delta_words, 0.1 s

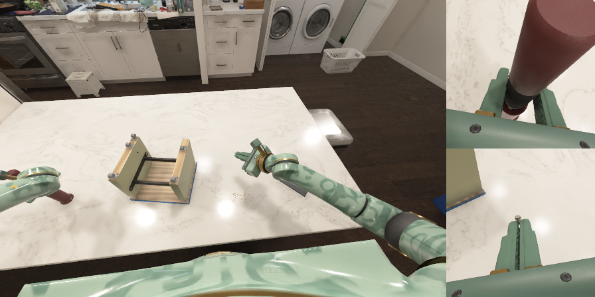R 64 526 368, -59 55 60, 53 -29 79, 2. L -682 550 247, -75 62 22, 29 0 96, 29. Base. Camera 680, 0 79 61, 100 0 0

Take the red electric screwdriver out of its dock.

R left 5 up 3 away 1 ccw 1 tipleft 1 close 2 L up 26 near 1 tipaway 0 close 29 B500500500
